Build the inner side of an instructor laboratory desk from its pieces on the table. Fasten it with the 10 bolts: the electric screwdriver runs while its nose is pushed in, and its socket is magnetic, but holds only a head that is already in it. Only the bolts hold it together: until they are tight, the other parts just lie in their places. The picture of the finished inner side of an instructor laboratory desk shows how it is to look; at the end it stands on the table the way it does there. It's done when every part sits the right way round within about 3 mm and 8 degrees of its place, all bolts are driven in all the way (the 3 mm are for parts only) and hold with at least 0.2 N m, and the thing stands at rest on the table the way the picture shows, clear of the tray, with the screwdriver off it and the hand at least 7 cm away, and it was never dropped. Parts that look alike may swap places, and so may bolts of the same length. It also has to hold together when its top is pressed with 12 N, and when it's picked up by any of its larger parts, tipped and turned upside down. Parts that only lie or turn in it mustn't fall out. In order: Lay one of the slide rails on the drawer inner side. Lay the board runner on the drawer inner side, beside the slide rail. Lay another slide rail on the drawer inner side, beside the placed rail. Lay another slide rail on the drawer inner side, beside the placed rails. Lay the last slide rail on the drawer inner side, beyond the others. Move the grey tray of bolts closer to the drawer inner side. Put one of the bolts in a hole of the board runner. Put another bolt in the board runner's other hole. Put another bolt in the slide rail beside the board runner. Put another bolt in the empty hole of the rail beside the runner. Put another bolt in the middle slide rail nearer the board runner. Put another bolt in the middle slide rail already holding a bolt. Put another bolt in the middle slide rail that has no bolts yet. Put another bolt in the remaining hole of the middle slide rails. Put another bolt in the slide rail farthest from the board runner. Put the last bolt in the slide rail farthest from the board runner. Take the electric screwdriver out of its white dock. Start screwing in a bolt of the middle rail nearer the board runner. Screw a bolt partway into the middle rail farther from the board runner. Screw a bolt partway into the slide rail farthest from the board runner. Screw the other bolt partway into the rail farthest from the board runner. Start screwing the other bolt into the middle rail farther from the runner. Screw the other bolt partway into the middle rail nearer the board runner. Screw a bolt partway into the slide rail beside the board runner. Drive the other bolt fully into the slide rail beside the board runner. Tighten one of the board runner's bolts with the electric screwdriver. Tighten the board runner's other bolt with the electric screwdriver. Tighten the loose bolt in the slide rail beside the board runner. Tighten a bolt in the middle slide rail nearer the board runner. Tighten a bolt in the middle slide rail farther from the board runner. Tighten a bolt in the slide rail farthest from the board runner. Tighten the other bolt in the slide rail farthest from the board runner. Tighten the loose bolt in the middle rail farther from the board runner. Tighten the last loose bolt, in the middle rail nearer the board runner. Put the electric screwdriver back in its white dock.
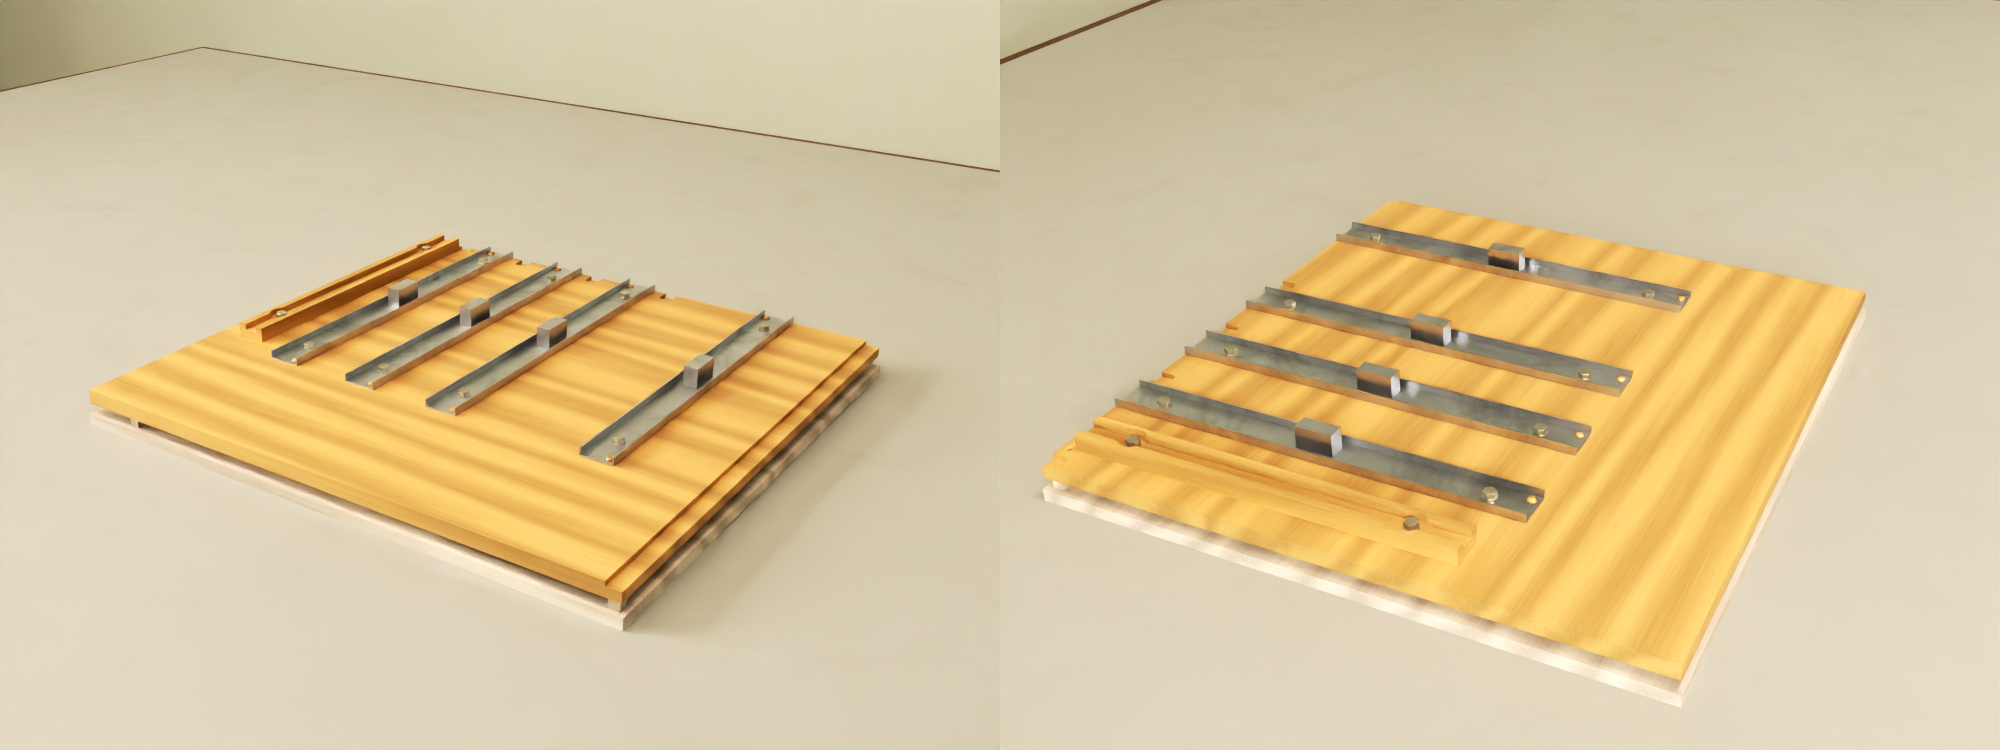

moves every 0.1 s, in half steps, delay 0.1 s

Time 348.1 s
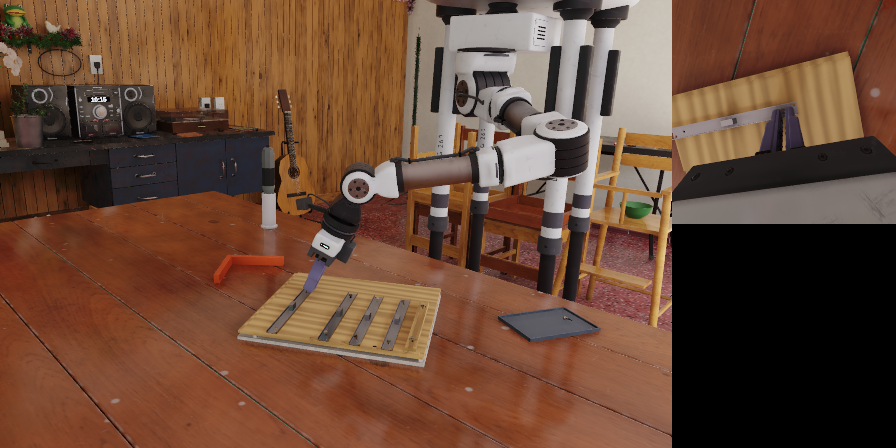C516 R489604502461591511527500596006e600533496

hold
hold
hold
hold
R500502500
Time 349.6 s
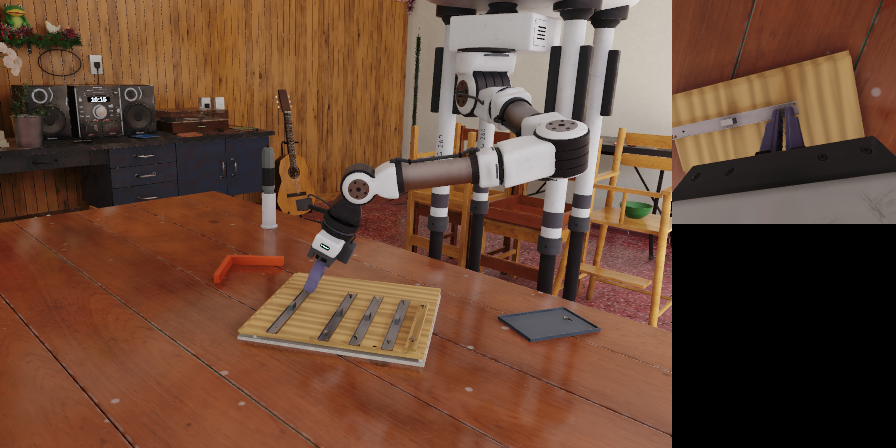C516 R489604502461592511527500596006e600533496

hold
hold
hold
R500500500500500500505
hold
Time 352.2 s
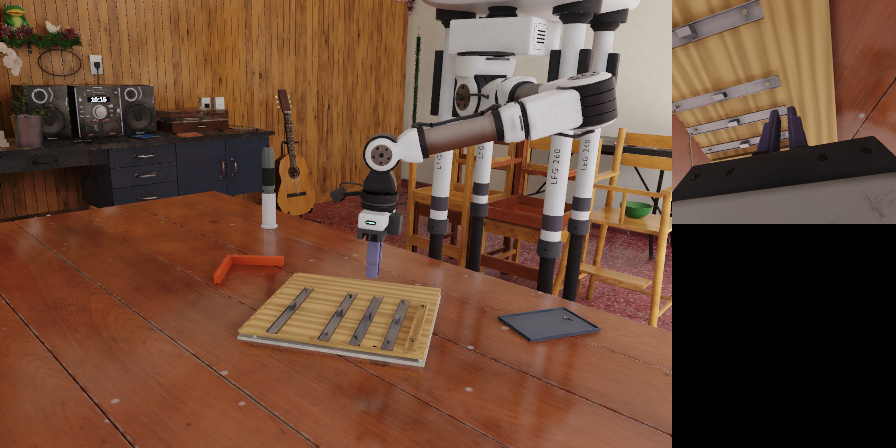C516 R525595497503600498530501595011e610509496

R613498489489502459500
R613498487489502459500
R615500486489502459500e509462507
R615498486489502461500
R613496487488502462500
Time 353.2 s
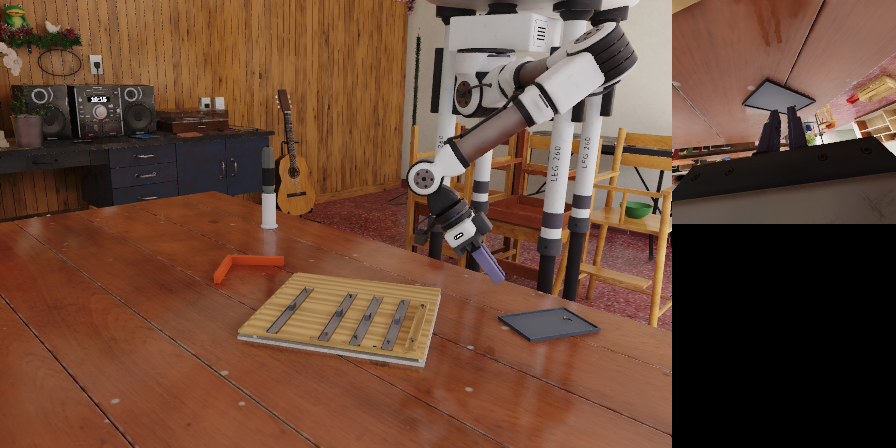C516 R583593489565572476534501594011e615493499

R579522493491502471500
R554534495495502481500
R526542496496500491500
R507534497499500496500
R500518500
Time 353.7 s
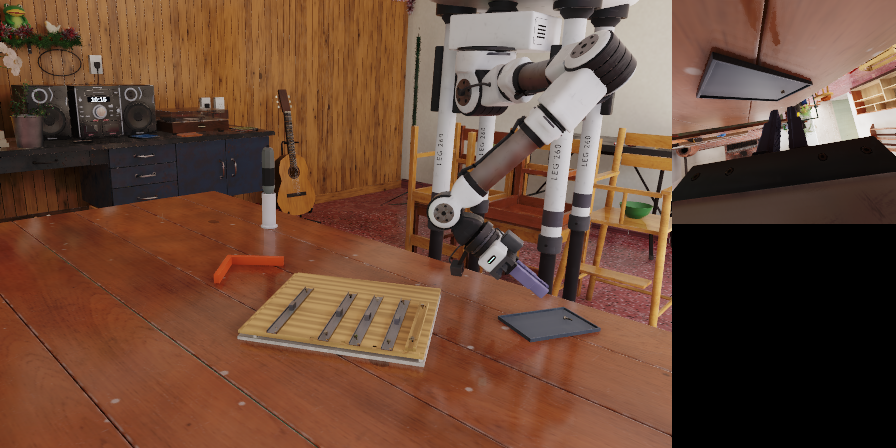C516 R598600487577558472535500594011e613500497

hold
hold
hold
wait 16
R510504498
R523508493
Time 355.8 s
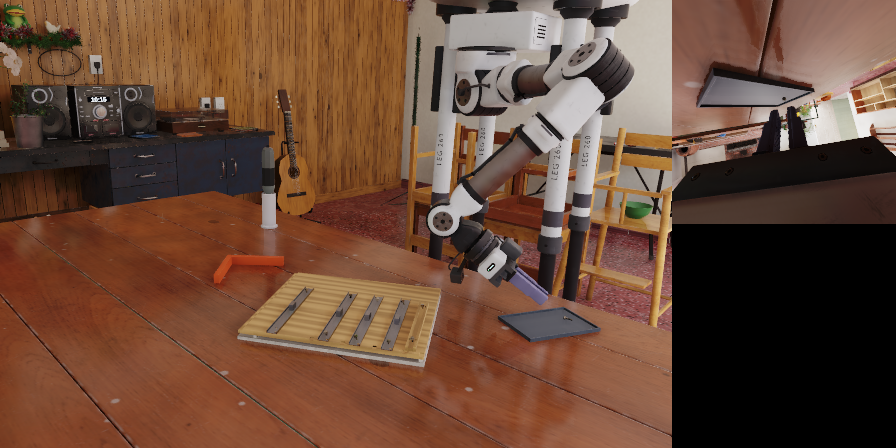C516 R599602487577557471535500594011e613500497

R532510490500502500500
R536512488
R534514487500502500500
R528520489500502500500e534522511
R519520493
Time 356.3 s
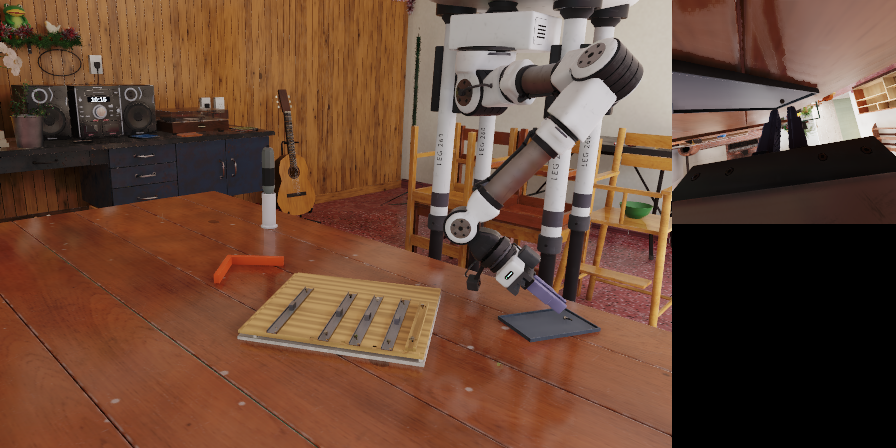C516 R607605484576557470536500593011e619501499

R512518498
R504512499
hold
R498502501
hold
hold
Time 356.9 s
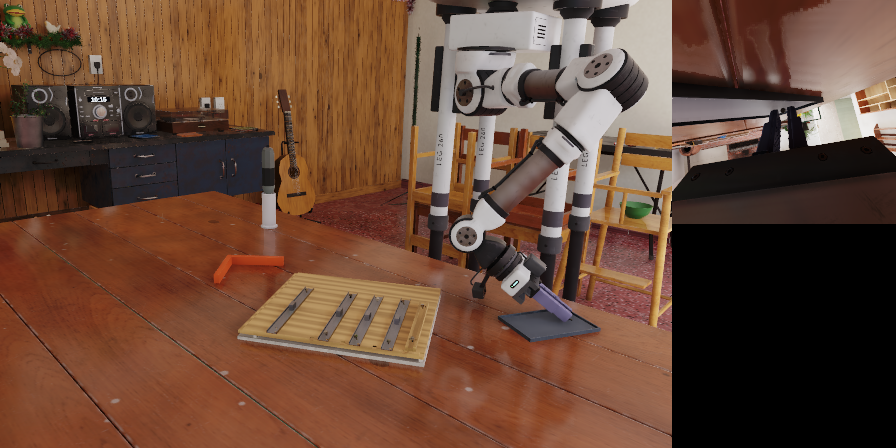C516 R609608484576557470537500593011e621504499

hold
hold
R500502500500500500497
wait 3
R502502499500500500497
hold
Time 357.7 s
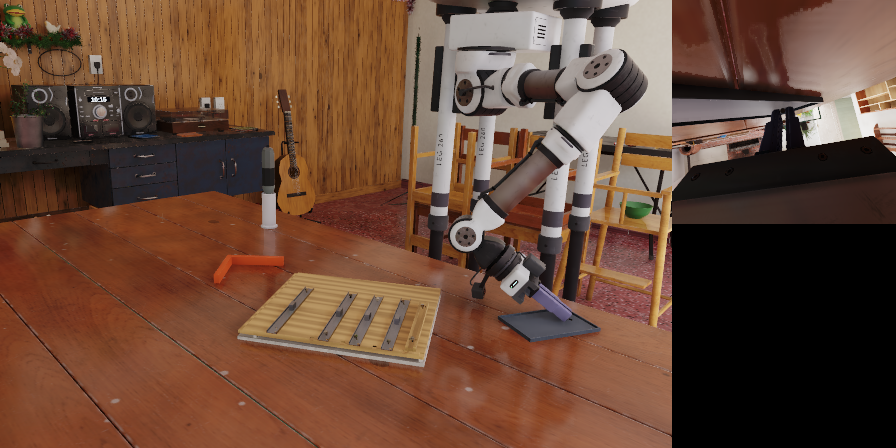C516 R609608484576557470537500593006e621504499

hold
hold
R500502500
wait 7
R500494500
R500474500
R493452498501500504500
R473436495504500509500
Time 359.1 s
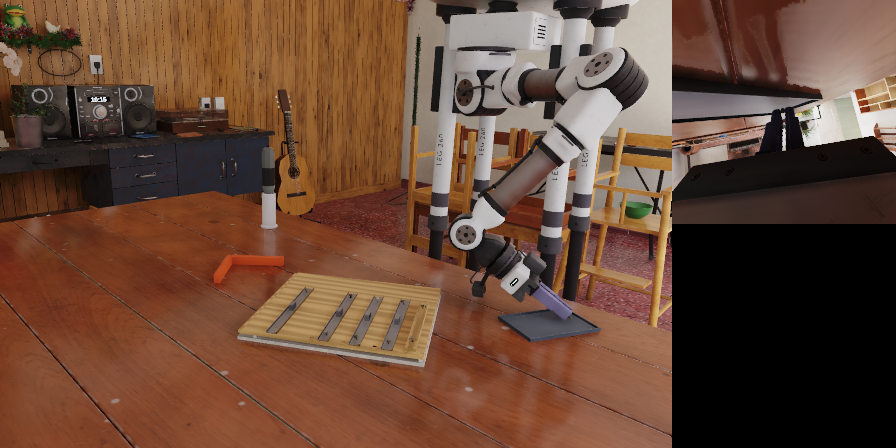C516 R608605484576557470537500593006e622500500

R448436492506498515500
R420456486509498522500
R404480483511498528500
R396496480511498530500
R393502479512496532500
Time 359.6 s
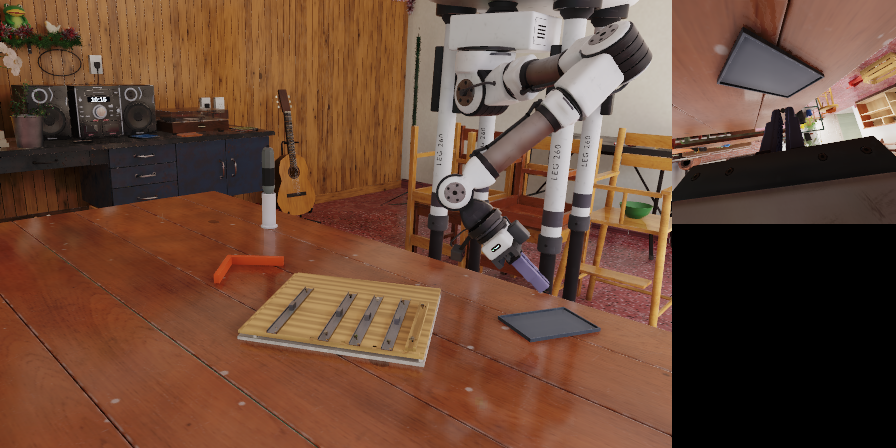C516 R590593481565572476536500593006e621494501

R391504479510496532500
R390504480510498532500
R391504479510498532500e475524486
R391504479510498532500
R390504480510498532500
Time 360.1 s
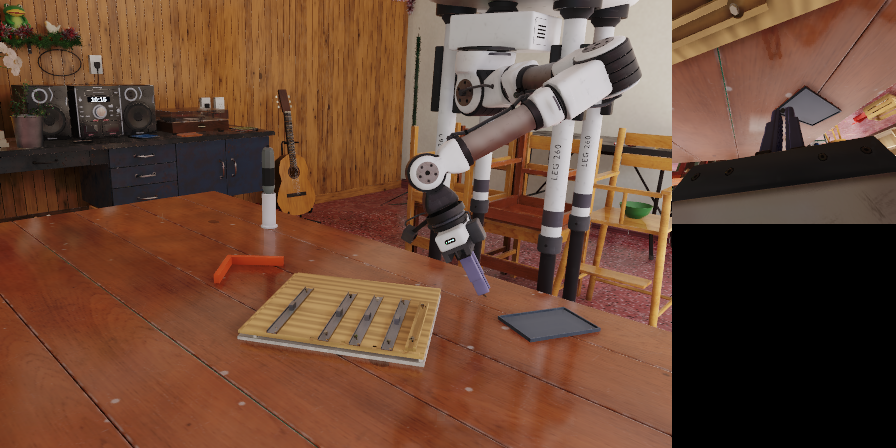C516 R562594476542590486533500594006e615500498

R390506480510498532500
R390504480508498533500e468534489
R390502480508498533500
R390498480508498533500
R390496480508498533500e463536488
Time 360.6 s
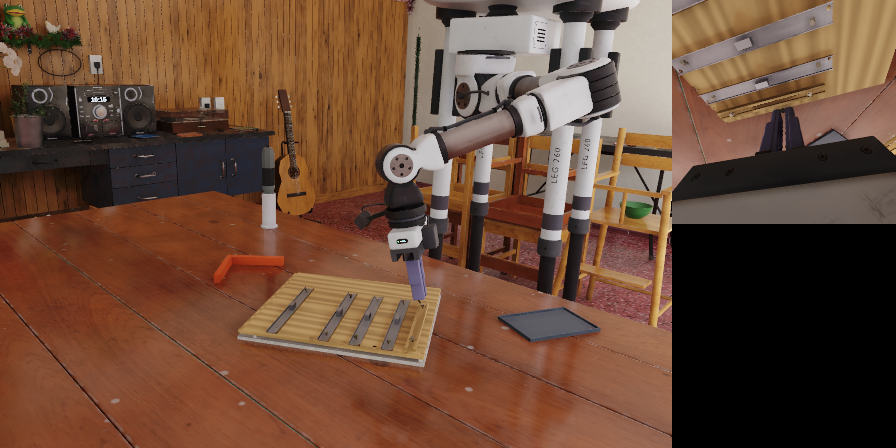C516 R532595472515599495531500595006e606510495

R391502479508496533500
R390502480508496533500
R390504480510498532500e453544494
R390502480508498533500
R392502481508498531500
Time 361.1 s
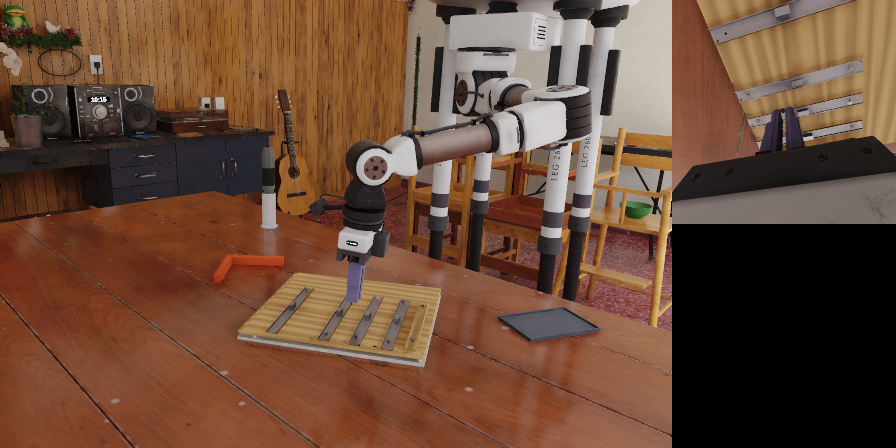C516 R503595467486599505529499596006e594521493

R397504482507498529500
R408510484506498528500e452536503
R426516485505498524500
R453526490502498516500
R476530494
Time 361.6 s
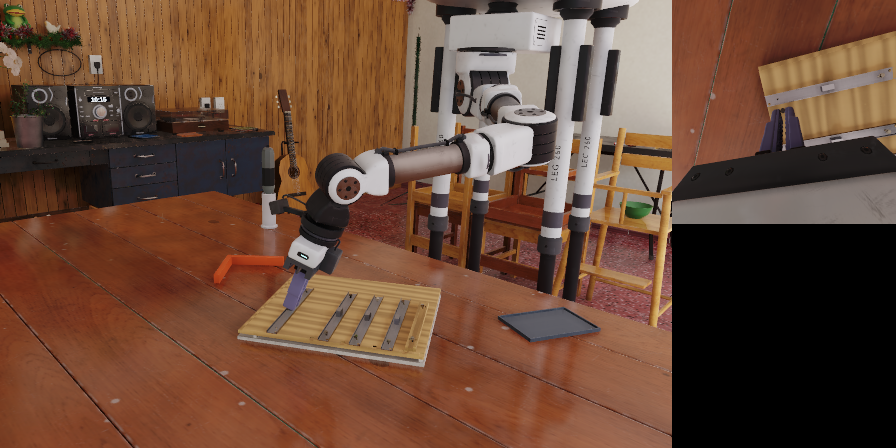C516 R481596464464593511527499596006e584529494

R493520498
hold
hold
R500500500
hold
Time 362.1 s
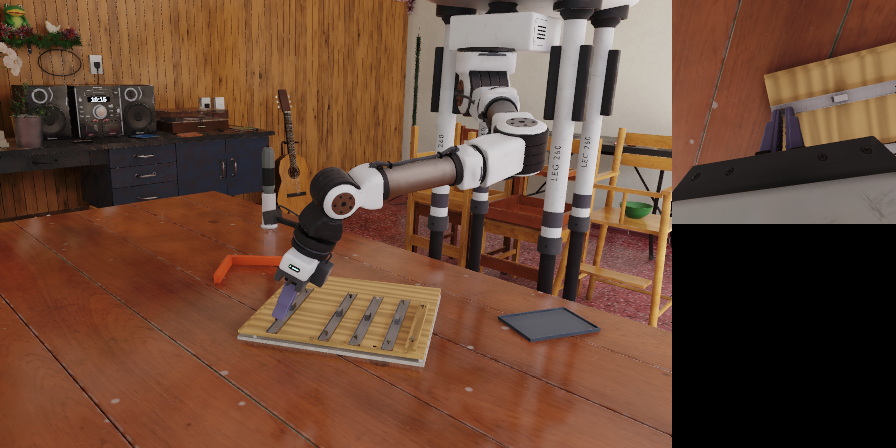C516 R478600463461592511527500596006e582532494

R500500500501500502500
hold
hold
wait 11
R500504500
R498512501
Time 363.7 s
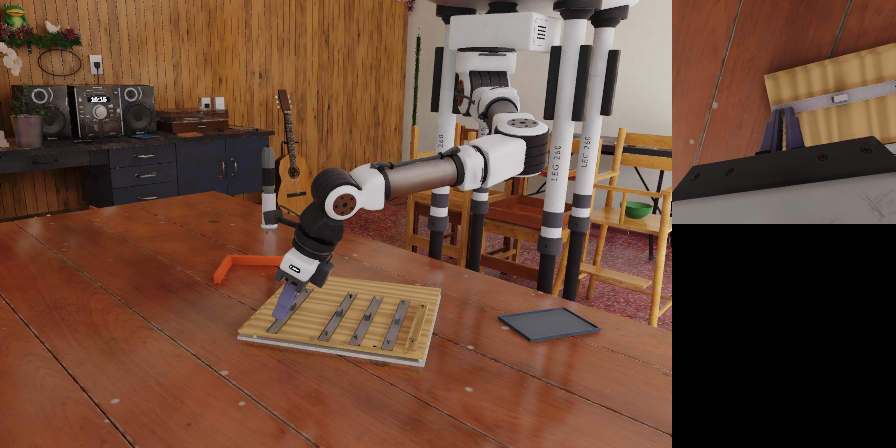C516 R478600463461591511527500596006e582533495

R498514501
R497512499
R499508498
R500506500
R500504500
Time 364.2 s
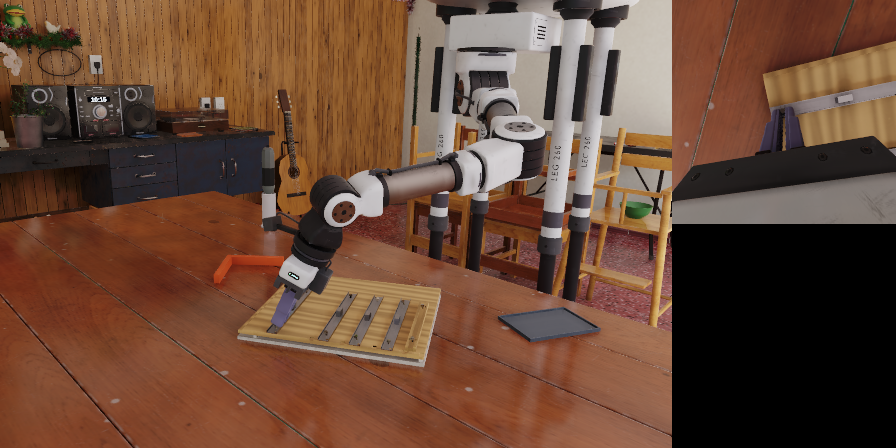C516 R478603463461591511527500596006e581534495

R500504500
hold
R500504500
hold
hold
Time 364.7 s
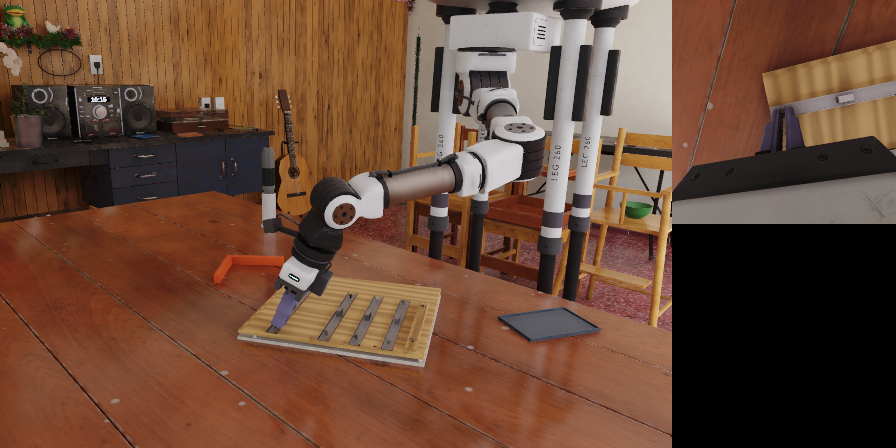C516 R478604463460591511527500596006e581535495

hold
hold
hold
hold
hold
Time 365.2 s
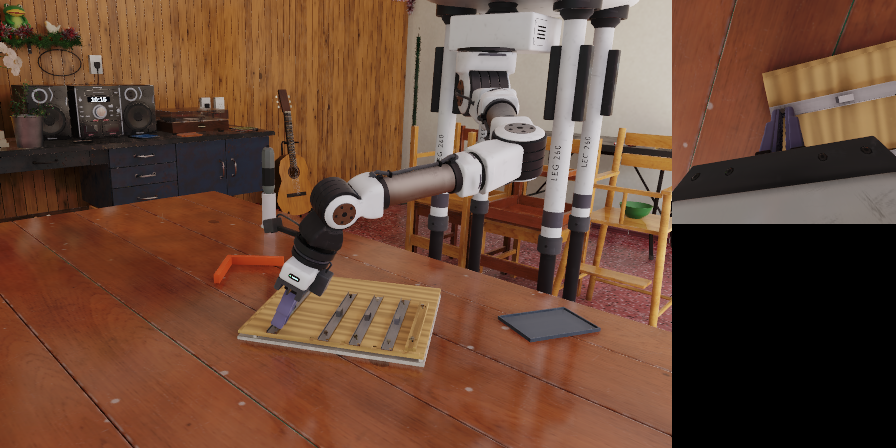C516 R478604463460591511527500596006e581535495

hold
R500500500
R500496500
hold
R502498499
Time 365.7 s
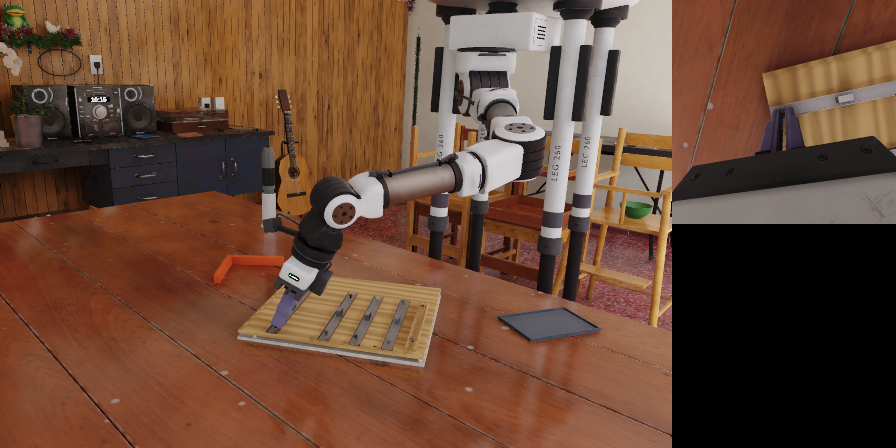C516 R478603463461591511527500596006e581534495

hold
R502504499
R500506500
hold
R500502500
